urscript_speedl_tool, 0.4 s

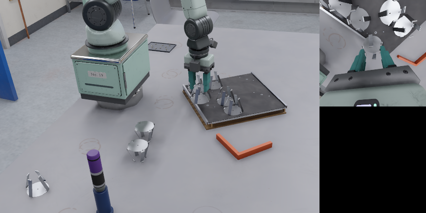R 93 689 1238, 0 100 0, 88 0 -48, 43. Camera 812, -4 52 85, 100 7 0

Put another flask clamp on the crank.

speedl(in_tool([0.063, 0.031, 0.047, 0.01, 0.02, 0.09]), a=5)
rq_move(165)
